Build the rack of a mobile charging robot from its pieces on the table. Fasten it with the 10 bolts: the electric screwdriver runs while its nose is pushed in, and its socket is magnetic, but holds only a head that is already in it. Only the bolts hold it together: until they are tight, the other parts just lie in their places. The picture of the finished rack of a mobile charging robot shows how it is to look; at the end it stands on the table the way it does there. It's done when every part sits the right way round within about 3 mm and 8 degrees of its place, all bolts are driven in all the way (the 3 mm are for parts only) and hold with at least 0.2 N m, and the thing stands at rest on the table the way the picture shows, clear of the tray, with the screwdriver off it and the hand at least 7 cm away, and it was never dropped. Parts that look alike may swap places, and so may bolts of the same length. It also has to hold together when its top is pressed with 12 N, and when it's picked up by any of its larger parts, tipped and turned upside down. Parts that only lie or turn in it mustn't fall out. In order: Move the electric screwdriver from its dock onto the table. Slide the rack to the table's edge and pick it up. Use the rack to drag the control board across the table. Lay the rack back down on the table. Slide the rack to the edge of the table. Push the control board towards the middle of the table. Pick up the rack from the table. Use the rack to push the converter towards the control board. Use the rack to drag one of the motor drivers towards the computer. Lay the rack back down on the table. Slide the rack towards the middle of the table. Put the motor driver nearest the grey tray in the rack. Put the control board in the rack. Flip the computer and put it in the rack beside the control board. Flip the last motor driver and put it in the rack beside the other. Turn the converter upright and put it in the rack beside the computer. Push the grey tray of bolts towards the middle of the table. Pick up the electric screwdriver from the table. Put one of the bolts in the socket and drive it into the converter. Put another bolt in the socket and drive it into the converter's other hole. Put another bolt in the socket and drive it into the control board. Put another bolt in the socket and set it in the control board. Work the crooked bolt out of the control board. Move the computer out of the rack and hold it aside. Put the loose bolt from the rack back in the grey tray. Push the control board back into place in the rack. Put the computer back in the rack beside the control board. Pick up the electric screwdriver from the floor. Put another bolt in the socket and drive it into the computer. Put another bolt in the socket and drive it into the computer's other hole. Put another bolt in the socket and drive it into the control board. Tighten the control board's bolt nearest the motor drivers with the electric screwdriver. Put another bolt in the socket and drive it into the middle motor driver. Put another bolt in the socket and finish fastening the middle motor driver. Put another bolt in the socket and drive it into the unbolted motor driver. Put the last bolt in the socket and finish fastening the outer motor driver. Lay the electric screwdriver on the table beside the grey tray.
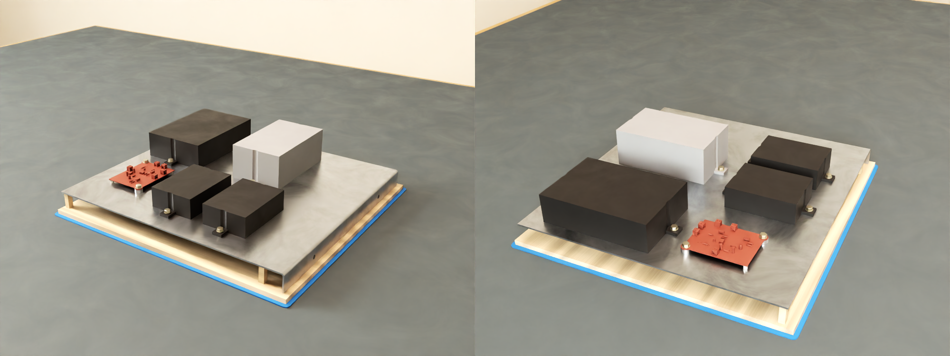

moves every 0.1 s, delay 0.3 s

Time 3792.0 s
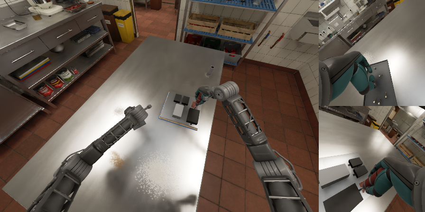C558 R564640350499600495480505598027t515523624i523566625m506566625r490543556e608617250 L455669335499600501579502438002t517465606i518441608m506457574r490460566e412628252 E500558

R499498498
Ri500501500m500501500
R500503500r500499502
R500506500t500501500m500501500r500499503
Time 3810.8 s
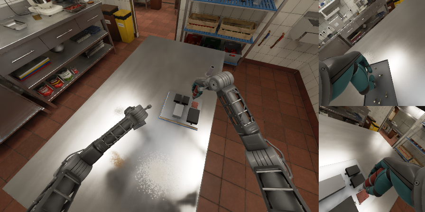C558 R559634359499600496480504598027t515524624i523566625m506567625r490543555e601613260 L455669335499600501579502438002t517465606i518441608m506457574r490460566e412628253 E500558

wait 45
Rt504530490
hold
hold
hold
hold
Rt502530490
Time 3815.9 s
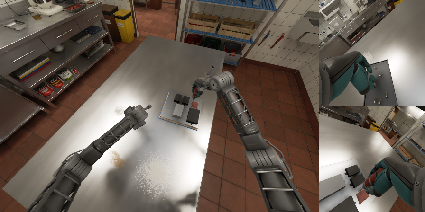C558 R559634359499600496480504598027t515524624i523566625m506566625r490543555e601613260 L455669335499600501579502438002t517465606i518441608m506457574r490460566e412628253 E500558

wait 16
Rt501530490
hold
hold
Ri498486496
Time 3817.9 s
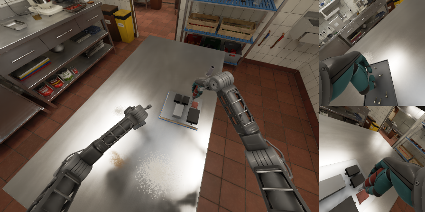C558 R559634359499600496480504598027t515524624i523566625m506566625r490543555e601613260 L455669335499600501579502438002t517465606i518441608m506457574r490460566e412628253 E500558

hold
hold
hold
Rt503530489
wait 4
R500502500
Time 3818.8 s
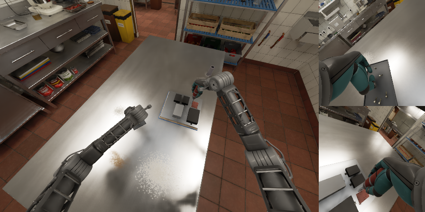C558 R559634359499600496480504598027t515524624i523566625m506567625r490543555e601613260 L455669335499600501579502438002t517465606i518441608m506457574r490460566e412628253 E500558

R500506500
R499510500
R499511500
R500510500
R500507500
R501503500
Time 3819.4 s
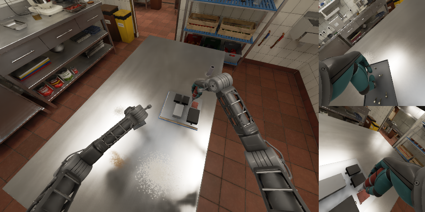C558 R559636359499600496480504598027t515524624i523566625m506567625r490543555e601614259 L455669335499600501579502438002t517465606i518441608m506457574r490460566e412628253 E500558

hold
R502499500
R502498500
R502498500
